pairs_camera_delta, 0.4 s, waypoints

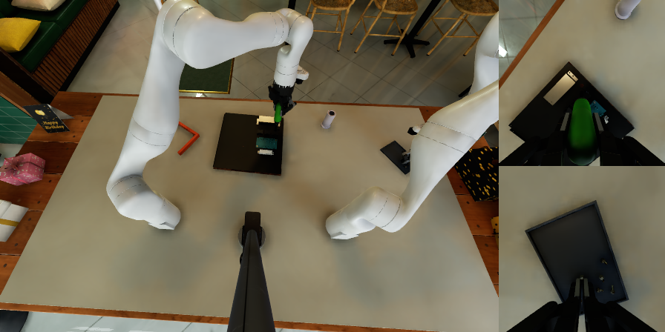R 689 -29 883, 0 45 89, 99 -14 7, 2. L 123 -235 819, 2 44 90, 62 70 -35, 32. Camera 805, 0 -45 -89

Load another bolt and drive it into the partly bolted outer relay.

R: position x=-23 y=-16 z=-18 rotation rx=+0.4 ry=-1.9 rz=-1.4 grip=-2 | L: position x=-4 y=-13 z=-18 rotation rx=-0.2 ry=+0.3 rz=-0.4 grip=-10
